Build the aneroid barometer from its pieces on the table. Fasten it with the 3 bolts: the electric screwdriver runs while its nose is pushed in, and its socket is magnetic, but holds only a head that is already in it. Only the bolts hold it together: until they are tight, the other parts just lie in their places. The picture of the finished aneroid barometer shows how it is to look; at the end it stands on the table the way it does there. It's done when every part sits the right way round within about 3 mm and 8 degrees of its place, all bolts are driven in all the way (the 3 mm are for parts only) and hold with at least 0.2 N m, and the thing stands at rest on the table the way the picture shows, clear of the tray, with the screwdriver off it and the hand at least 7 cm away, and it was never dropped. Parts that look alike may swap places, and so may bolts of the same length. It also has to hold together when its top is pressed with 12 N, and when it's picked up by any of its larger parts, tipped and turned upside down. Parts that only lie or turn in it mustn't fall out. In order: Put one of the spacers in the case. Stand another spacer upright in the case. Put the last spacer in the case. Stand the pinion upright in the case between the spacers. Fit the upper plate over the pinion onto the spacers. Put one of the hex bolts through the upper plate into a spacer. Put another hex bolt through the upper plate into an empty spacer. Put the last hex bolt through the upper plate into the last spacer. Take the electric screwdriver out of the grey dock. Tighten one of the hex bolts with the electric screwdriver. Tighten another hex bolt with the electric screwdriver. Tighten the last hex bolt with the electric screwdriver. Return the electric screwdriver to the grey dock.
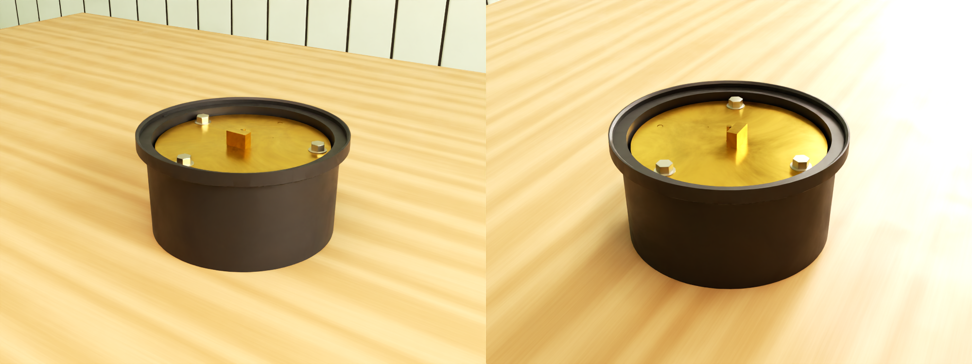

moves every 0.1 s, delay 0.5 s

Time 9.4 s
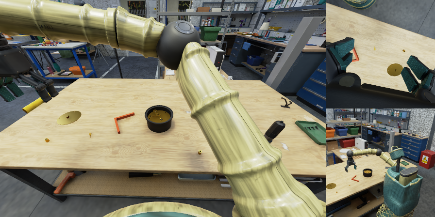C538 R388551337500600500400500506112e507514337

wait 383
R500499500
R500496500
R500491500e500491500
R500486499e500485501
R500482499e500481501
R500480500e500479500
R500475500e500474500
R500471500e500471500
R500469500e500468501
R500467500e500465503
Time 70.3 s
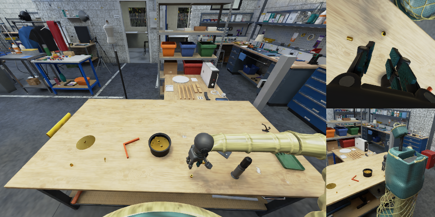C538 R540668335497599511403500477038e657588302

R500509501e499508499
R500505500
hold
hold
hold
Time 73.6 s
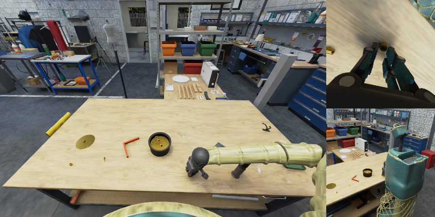C538 R540690334496599513404500472022e655598303

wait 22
R499498500
R499493501
R498485502
R494474504e499491504
R489466507
R483465514
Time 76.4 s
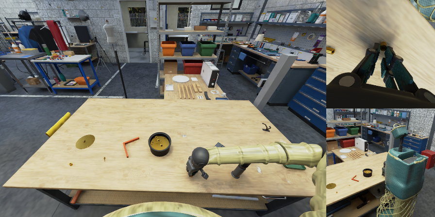C538 R540690334496599513404500472014e655598303

R476468521
R470474525e475491531
R467480528
R465487529
R464491530e467498532
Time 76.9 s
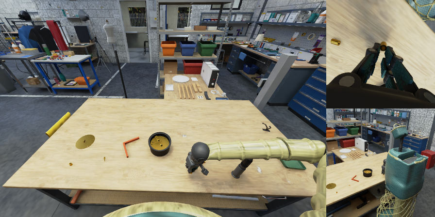C538 R537677336496599513404500472014e653591308

R464494530
R464496530
R465497529e466502525
R466499527
R471501523
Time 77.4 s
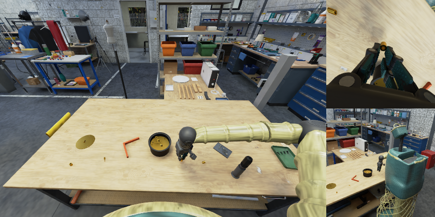C538 R521667351496599513404500472014e637588326

R476502519
R481503515
R486503512e487506507
R491503508
R495502505
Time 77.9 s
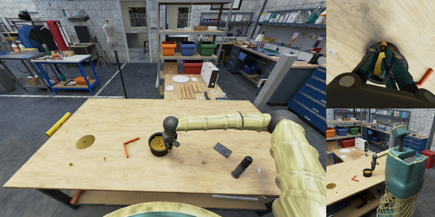C538 R502665367496599512404500472014e620589340

R497500502
hold
hold
hold
hold
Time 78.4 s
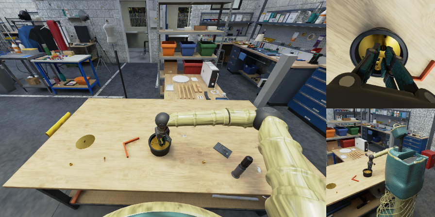C538 R494666375496599513404500472014e613590344

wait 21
R500501499
R500504496
R501509494
R501515494
R501519496
R500518498
R500514499e500510499
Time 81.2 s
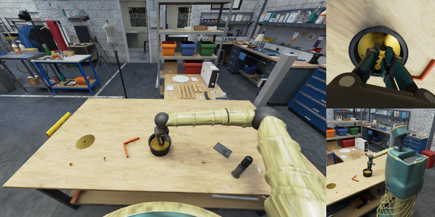C538 R494667375496599513404500472014e613590344

R500508499
R500504499
hold
hold
hold
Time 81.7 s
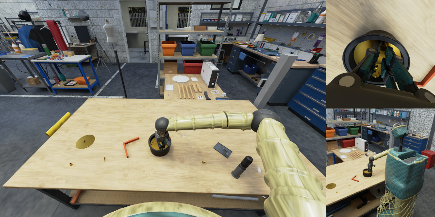C538 R494675373496599513404500472014e612594344

hold
hold
hold
hold
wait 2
R500500500500500500514
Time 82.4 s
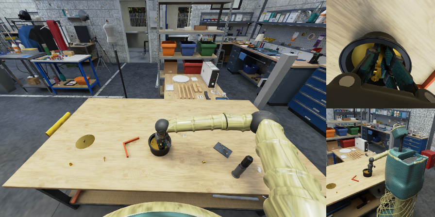C538 R494676372496599513404500472014e612595344

R500500500500500500505
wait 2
R499499500
R499496500
R500492501
R500485501
R499481501
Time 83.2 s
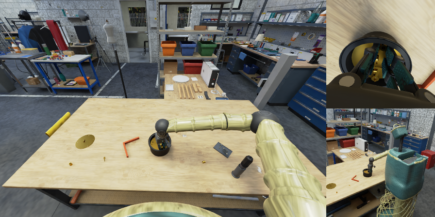C538 R494676372496599513404500472019e613595344

R499483502e501493500
R499488502
R499494501
hold
hold
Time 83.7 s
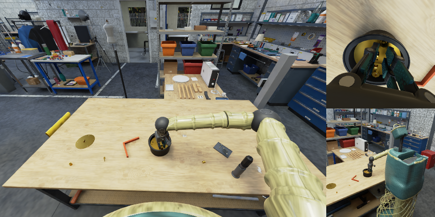C538 R494671373496599513404500472019e613591344

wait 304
R501499500
R503498499500502500500
R507496498500505500500
R512493496499509500500
R517492494499513500525
R523493492499515500500e519500489
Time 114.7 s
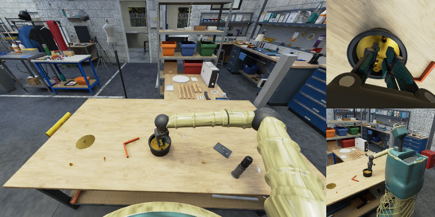C538 R494668373496599513404500472019e613591344

R526495491499516500500
R528497490499517500500
R528498490498517499500
R528500490498517499500e522503484
R528501491499517500500
